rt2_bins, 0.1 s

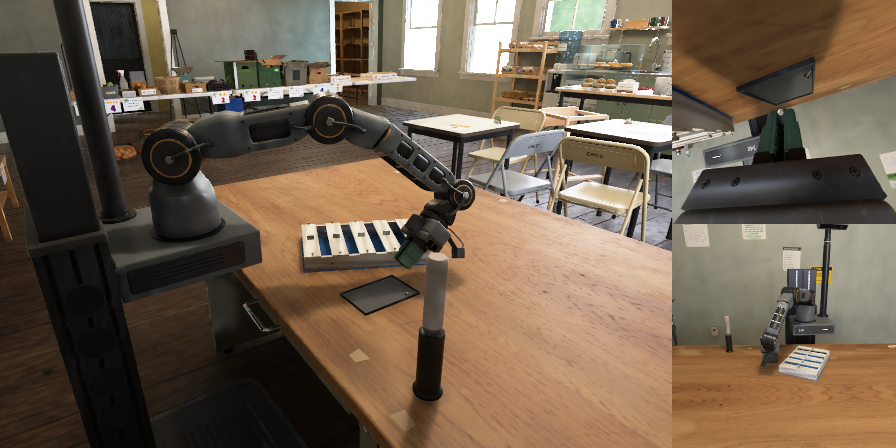R 446 -270 65, -74 3 -67, -15 -98 13, 6. Base. Camera -169 -914 514, 52 77 -38, 83 -56 -2

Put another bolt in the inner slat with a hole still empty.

0 135 142 132 113 118 112 255 128 128 128
